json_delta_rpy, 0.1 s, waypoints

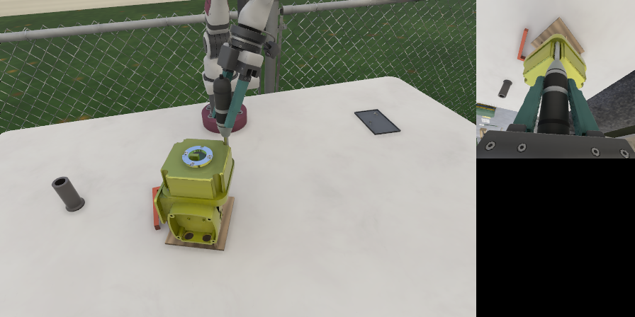R 392 -59 264, 17 -38 -91, 92 40 1, 36. Camera 866 -125 561, -74 15 -65, 22 97 -4

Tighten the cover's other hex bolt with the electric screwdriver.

{"arm": {"position": {"x": -0.7, "y": 0.6, "z": 2.5}, "rotation": {"roll": 0.3, "pitch": 0.1, "yaw": 0.3}, "grip": 0.00}}
